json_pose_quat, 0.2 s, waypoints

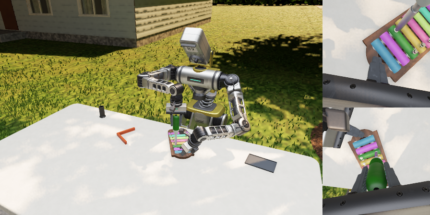R 430 37 171, 0 0 -100, 48 -88 0, 36. L 483 115 29, -12 -52 -84, -97 23 0, 0. Base. Camera 1456 612 835, -75 -50 -43, -54 84 -2
{"right": {"position": [0.430, 0.037, 0.171], "rotation": [0.001, 0.969, 0.249, 0.001], "gripper": 0.036}, "left": {"position": [0.483, 0.115, 0.029], "rotation": [0.218, 0.595, -0.754, 0.174], "gripper": 0.000}, "base": [0.000, 0.000, 0.000]}

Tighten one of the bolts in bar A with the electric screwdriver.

{"right": {"rotation": [0.000, 0.967, 0.256, 0.000], "gripper": 0.026}, "left": {"position": [0.483, 0.115, 0.025], "rotation": [0.217, 0.596, -0.754, 0.171]}}
